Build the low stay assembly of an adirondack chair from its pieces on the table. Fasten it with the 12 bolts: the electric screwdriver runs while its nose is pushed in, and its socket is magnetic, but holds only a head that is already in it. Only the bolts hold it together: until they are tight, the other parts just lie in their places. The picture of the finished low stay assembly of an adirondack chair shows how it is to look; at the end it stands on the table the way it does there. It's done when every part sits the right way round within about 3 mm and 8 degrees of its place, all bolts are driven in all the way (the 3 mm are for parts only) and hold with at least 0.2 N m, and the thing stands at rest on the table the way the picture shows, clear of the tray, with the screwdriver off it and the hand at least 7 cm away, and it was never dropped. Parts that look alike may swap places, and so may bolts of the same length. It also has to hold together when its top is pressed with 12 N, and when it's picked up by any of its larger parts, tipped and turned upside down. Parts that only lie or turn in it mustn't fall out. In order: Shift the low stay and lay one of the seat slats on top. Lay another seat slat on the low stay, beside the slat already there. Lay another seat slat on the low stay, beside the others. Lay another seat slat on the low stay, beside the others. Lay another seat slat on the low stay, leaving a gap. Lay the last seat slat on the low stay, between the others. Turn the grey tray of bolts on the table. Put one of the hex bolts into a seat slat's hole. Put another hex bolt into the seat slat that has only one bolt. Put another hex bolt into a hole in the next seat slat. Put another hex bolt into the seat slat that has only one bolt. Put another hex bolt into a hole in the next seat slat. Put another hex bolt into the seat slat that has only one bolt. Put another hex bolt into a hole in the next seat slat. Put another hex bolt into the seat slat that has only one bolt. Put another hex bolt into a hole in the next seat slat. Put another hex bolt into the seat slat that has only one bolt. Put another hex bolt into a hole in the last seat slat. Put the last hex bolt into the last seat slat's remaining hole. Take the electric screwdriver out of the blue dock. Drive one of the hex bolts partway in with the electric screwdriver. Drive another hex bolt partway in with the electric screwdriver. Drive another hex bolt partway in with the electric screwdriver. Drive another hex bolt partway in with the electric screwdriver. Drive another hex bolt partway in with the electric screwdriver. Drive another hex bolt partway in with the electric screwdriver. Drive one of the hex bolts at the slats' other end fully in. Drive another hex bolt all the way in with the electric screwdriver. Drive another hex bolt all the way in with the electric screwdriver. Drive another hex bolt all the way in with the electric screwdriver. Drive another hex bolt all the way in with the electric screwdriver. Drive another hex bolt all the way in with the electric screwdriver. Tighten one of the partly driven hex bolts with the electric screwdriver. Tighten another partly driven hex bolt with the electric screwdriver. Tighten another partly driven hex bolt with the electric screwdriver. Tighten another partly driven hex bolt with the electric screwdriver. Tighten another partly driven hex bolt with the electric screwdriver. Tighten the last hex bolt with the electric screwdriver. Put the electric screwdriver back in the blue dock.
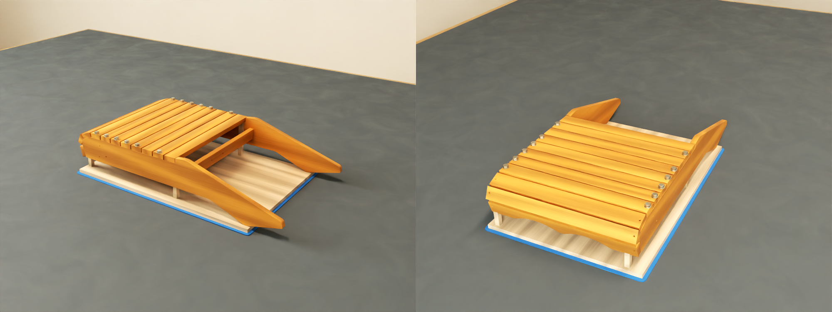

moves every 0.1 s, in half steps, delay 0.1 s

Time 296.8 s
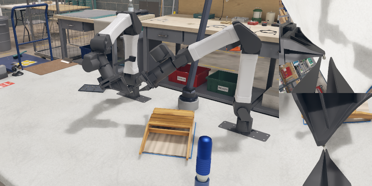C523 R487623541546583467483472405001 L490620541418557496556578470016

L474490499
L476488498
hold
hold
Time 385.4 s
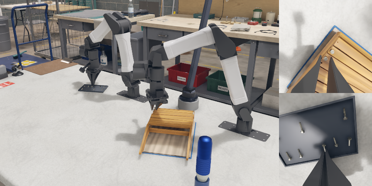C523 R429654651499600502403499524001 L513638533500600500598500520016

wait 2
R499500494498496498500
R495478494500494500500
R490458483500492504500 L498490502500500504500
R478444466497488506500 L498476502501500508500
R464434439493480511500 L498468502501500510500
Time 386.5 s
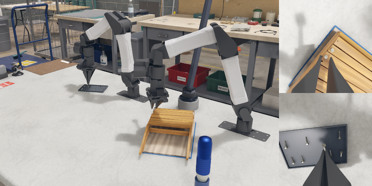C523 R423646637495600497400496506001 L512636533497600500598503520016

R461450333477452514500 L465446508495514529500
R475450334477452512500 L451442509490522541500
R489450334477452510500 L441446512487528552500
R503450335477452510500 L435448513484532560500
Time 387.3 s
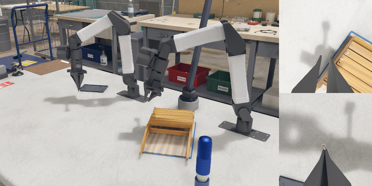C523 R421639594497597478409488460001 L504629536467594497594533501016

R565448347474452501500 L438442518479530569500
R576450354474452499500 L442438520479528570500
R586452361474452497500 L448436519479524570500
R601452369475450494500 L456438519477522569500
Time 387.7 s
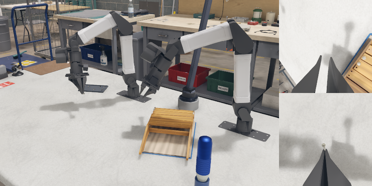C523 R431636573505595469422484439001 L498624539444583496582555487016

R616454378475450490500 L463438516479520567500
R629454388477450488500 L471444515480516560500
R639452401476452486500 L481454512483514552500
R646452415478452484500 L491466509486510540500
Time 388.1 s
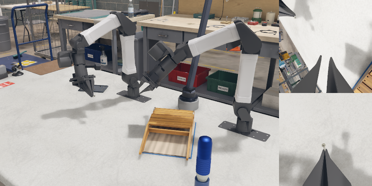C523 R446632556517591464441480422001 L495620541425566496565572475016

R651452426480452482500 L499480506490506525500
R655454442482452482500 L504488504
R658456454484450480500
R649460467486454481500
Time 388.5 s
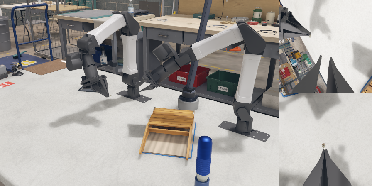C523 R466627545532587463462476411001 L494619542419558497556577470016

R637464482488458481500
R610472493490468485500 L504490500
R579480502495480488500
R551486507497488492500
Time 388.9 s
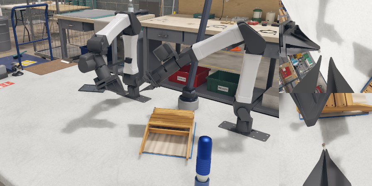C523 R485623541545583467482472406001 L494619542418557497556578470016

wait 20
L498492500
L482490498498502504500
L467492495501502506500
L461492494
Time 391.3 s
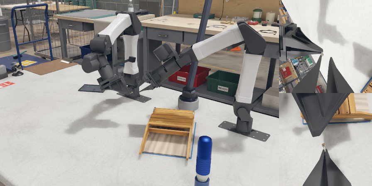C523 R487623541546583468484472405001 L494619542418557497556578470016

L457492496501502506500
L459488496
L464484498
L466484499
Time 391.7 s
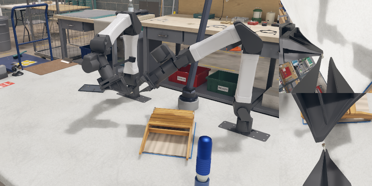C523 R487623541546583468484472405001 L491620541419558496556577470016

L468486497
L472488497
L474488497
hold
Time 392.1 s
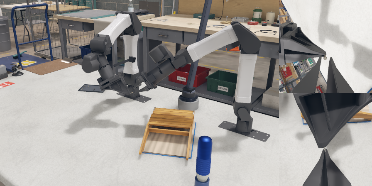C523 R487623541546583468484472405001 L489620540418557496556577470016

L480486500501502506500
hold
L482486502
hold
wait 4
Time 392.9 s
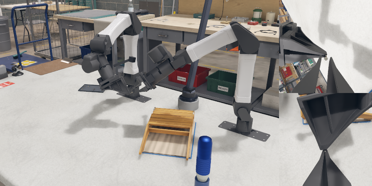C523 R487623541546583468484472405001 L488620540418557496555578470016

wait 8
L484486502500502504490
hold
hold
hold
L482486502501500506497
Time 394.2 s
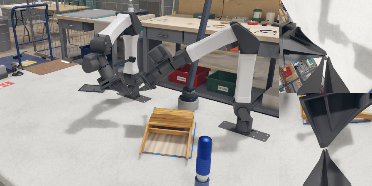C523 R487623541546583468484472405001 L488620540418557496556577470006

hold
L482486502501500506505
hold
hold
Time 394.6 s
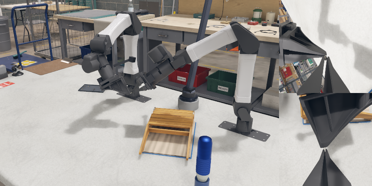C523 R487623541546583468484472405001 L488620540418557496556577470006

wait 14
R515492505499500494515
hold
hold
hold
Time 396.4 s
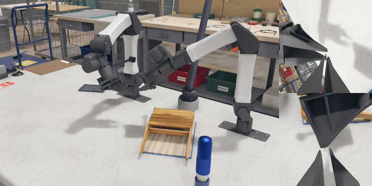C523 R487623541546582467484472405016 L488620540418557496556577470006

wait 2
R513490507500500496500
R505480508496498498500
R495468511494496501500
R482464520493490507500
R465462530490484517503 L488488501500502504500
R438470543481476530500 L510496503494506497500
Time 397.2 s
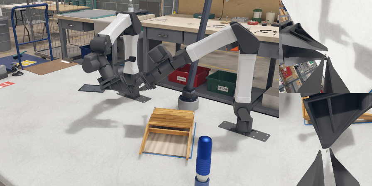C523 R487622542547583469484473405016 L488620540418557496556577470006

R419486556476466543495 L534502503485514489500
R417506569479462546500 L555498502470526485500
R421518572481460548500 L572490501456540478500
R429526572485458546500 L588484497441558474500
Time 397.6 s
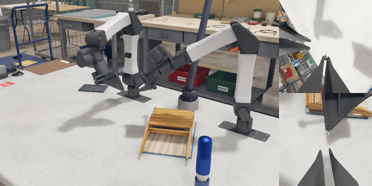C523 R478620547540585465495464407014 L490622540420559496557575465006

R435532573488458543500 L598482496430572469500
R429542590491456547500 L601486490426584467500
R421550609495450551503 L609496485426590465500
R408552622498446557500 L612506478428592463500
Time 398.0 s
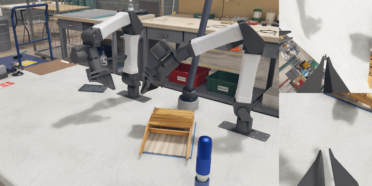C523 R468623555529589465516459410014 L500621539426567498553556436006

R403552629498442561495 L612508475430594463500
R405552634502436560500 L606504473434596465500
R412552640508434557500 L600496472436598466500
R418552645514432555500 L595492468440600468500
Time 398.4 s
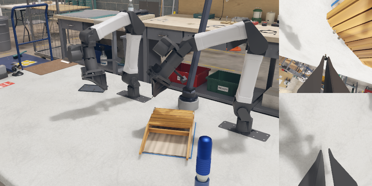C523 R455631573514594468543465417012 L515624535440580500526520405006

R422550647519430550500 L593494468445602469500
R429548652523428548500 L597504466448606465500
R433546654529426543500 L601514464452608463500
R442546657532426539503 L599518464456608462500
